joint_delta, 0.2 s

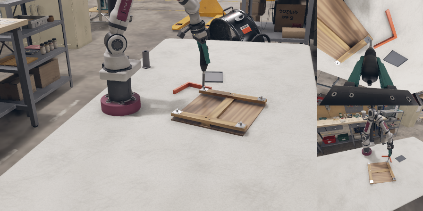R joints -34 14 119 -6 35 -12, 321 228 929, 21 18 -96, -57 82 3, 36. Camera 624 -1317 1419, -30 86 -41, 95 31 -4

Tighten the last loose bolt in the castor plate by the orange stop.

R482491494457515542490
